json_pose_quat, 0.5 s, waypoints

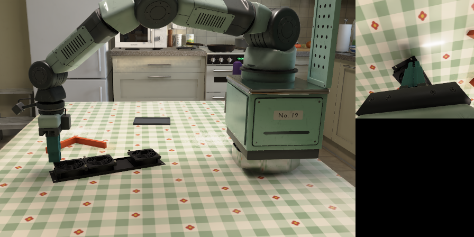R 597 40 42, 0 0 -100, 2 -100 0, 5. Camera 362 1009 400, -10 -96 -25, -100 10 1
{"arm": {"position": [0.597, 0.040, 0.042], "rotation": [0.002, -1.000, -0.011, 0.000], "gripper": 0.005}}

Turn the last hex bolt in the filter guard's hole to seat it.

{"arm": {"rotation": [0.004, -1.000, 0.002, -0.001], "gripper": 0.016}}
